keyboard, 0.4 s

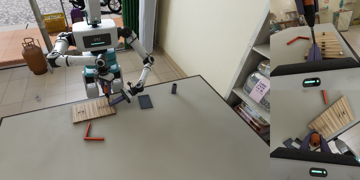R -210 811 898, 0 100 0, -87 0 49, 37. L -198 943 904, -85 24 -47, -48 0 88, 1. Base. Camera 1761, -1 66 75, 100 2 0

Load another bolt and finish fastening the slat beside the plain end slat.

R> x10 L> z15
